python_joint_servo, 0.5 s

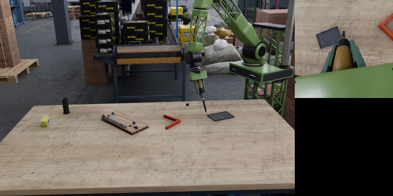R joints -8 41 129 89 31 22, 684 210 156, 6 53 -85, 98 -17 -4, 34. Torso joints 698. Base. Camera 1763 1705 845, -39 -85 -37, -90 43 -3
arm.servo_j([-0.132, 0.722, 2.249, 1.560, 0.538, 0.384])
arm.gripper.move(0.034)
torso.move(0.698)
base.move(0.000, 0.000, 0.000)

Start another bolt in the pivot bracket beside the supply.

arm.servo_j([-0.101, 0.717, 2.064, 1.062, 0.416, 1.113])
arm.gripper.move(0.024)
